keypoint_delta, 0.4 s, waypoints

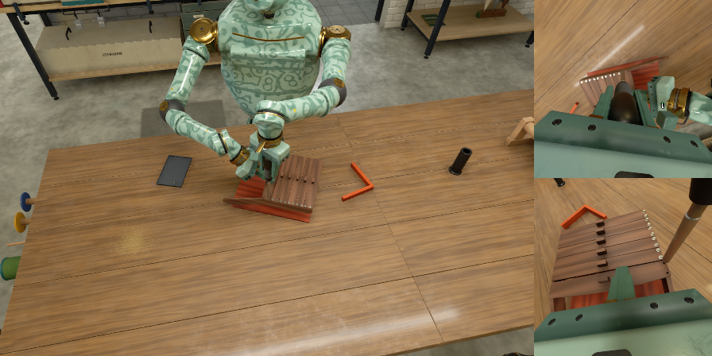R 14 976 813, 74 64 -19, -24 0 -97, 0. L 8 840 739, -1 100 0, -76 0 65, 34. Base. Camera 1068, 0 77 64, 100 0 0

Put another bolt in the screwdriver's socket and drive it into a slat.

R500500500501500505499500496 L501500502526500478475500522 B500500500
